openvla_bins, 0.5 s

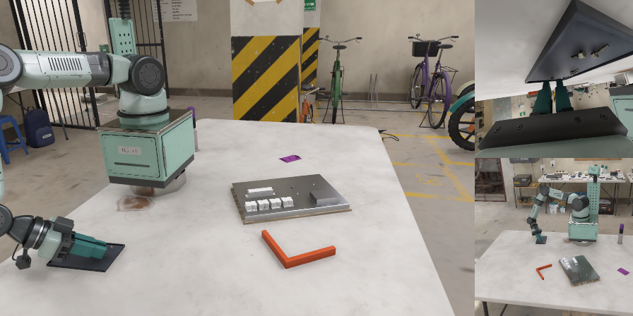R -327 216 781, 77 39 51, -39 -34 86, 13. Camera 1271, -2 -93 -37

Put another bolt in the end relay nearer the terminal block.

128 131 129 128 128 128 23
